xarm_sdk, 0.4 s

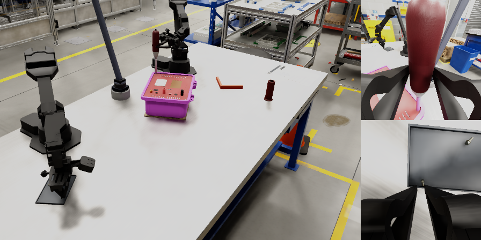R 375 -687 29, 1 0 -100, -65 76 -1, 12. L 112 165 260, -31 -92 -25, -94 33 -5, 34. Camera 1162 -1195 852, -47 72 -52, 83 56 3
right.set_servo_cartesian([375.3, -686.9, 28.5, -179.5, 0.2, -139.5])
right.set_gripper_position(156)
left.set_servo_cartesian([112.1, 164.8, 260.4, -169.7, -75.4, -119.1])
left.set_gripper_position(443)

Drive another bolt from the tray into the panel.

right.set_servo_cartesian([375.4, -686.7, 28.7, -179.5, 0.3, -139.6])
left.set_servo_cartesian([112.0, 164.5, 260.4, -169.7, -75.4, -119.1])
left.set_gripper_position(314)
